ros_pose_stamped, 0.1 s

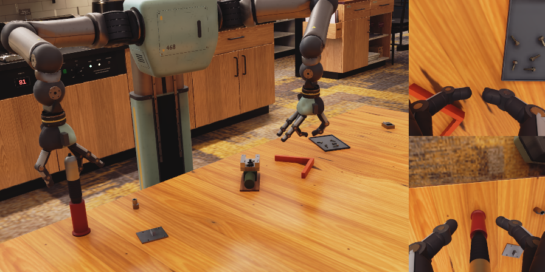R 466 -570 143, -1 0 -100, -17 99 0, 56, tips 0 -38 145, 23 103 129, 0 36 147, -23 102 129. L 465 286 63, -7 3 -100, 38 93 1, 13, tips 0 16 129, 23 -102 129, 0 -14 131, -23 -101 131. Base. Camera 1766 -872 660, -82 47 -32, 51 86 -6
right_pose: {position: {x: 0.4656, y: -0.5697, z: 0.1426}, orientation: {x: 0.085, y: -0.996, z: 0.000, w: 0.003}}
right_gripper: {position: 0.0561}
right_thumb: {thumb_x: 0.0000, thumb_y: -0.0381, thumb_z: 0.1448}
right_index: {index_x: 0.0230, index_y: 0.1029, index_z: 0.1289}
right_middle: {middle_x: 0.0000, middle_y: 0.0358, middle_z: 0.1467}
right_ring: {ring_x: -0.0230, ring_y: 0.1021, ring_z: 0.1295}
left_pose: {position: {x: 0.4653, y: 0.2863, z: 0.0628}, orientation: {x: -0.192, y: -0.981, z: -0.011, w: 0.035}}
left_gripper: {position: 0.0131}
left_thumb: {thumb_x: 0.0000, thumb_y: 0.0163, thumb_z: 0.1292}
left_index: {index_x: 0.0230, index_y: -0.1022, index_z: 0.1290}
left_middle: {middle_x: 0.0000, middle_y: -0.0145, middle_z: 0.1311}
left_ring: {ring_x: -0.0230, ring_y: -0.1008, ring_z: 0.1309}
base: {forward: 0.0000, left: 0.0000, turn_left: 0.000}

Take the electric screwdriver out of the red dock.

right_pose: {position: {x: 0.4660, y: -0.5695, z: 0.1425}, orientation: {x: 0.085, y: -0.996, z: 0.000, w: 0.004}}
right_gripper: {position: 0.0558}
right_thumb: {thumb_x: 0.0000, thumb_y: -0.0380, thumb_z: 0.1449}
right_index: {index_x: 0.0230, index_y: 0.1025, index_z: 0.1291}
right_middle: {middle_x: 0.0000, middle_y: 0.0356, middle_z: 0.1461}
right_ring: {ring_x: -0.0230, ring_y: 0.1028, ring_z: 0.1288}
left_pose: {position: {x: 0.4552, y: 0.3369, z: 0.0563}, orientation: {x: -0.045, y: -0.999, z: -0.009, w: 0.022}}
left_gripper: {position: 0.0129}
left_thumb: {thumb_x: 0.0000, thumb_y: 0.0168, thumb_z: 0.1292}
left_index: {index_x: 0.0230, index_y: -0.1015, index_z: 0.1298}
left_middle: {middle_x: 0.0000, middle_y: -0.0143, middle_z: 0.1310}
left_ring: {ring_x: -0.0230, ring_y: -0.1026, ring_z: 0.1292}
